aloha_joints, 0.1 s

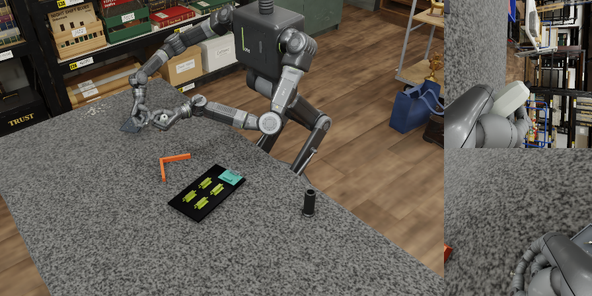R joints 48 49 -57 78 93 -49 46, 537 -217 55, -19 80 -58, 87 -14 -48, 0, tips 18 41 104, 19 54 106, 6 45 63, -10 43 56, -22 42 51. L joints 40 10 -54 89 137 52 23, 627 -7 249, 76 -53 39, -65 -57 51, 0, tips 35 -64 102, 21 -39 66, 5 -38 66, -9 -34 62, -22 -32 59. Torso joints 293. Base. Camera 1222 1295 1155, -46 -64 -61, -78 62 -5
[0.699, 0.182, -0.951, 1.562, 2.391, 0.909, 0.400, 0.00, 0.035, -0.064, 0.102, 0.021, -0.039, 0.066, 0.005, -0.038, 0.066, -0.009, -0.034, 0.062, -0.022, -0.032, 0.059, 0.838, 0.860, -0.991, 1.358, 1.628, -0.853, 0.806, 0.00, 0.018, 0.041, 0.104, 0.019, 0.054, 0.106, 0.006, 0.045, 0.063, -0.010, 0.043, 0.056, -0.022, 0.042, 0.051, 0.293, 0.000, 0.000, 0.000]

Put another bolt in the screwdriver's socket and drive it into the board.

[0.728, 0.047, -0.942, 1.373, 2.337, 0.791, 0.545, 0.00, 0.034, -0.065, 0.102, 0.021, -0.048, 0.059, 0.005, -0.047, 0.058, -0.010, -0.042, 0.055, -0.022, -0.042, 0.048, 0.863, 0.769, -0.950, 1.197, 1.775, -0.983, 0.569, 0.00, 0.019, 0.051, 0.099, 0.021, 0.045, 0.101, 0.006, 0.045, 0.062, -0.010, 0.043, 0.056, -0.021, 0.041, 0.051, 0.293, 0.000, 0.000, 0.000]
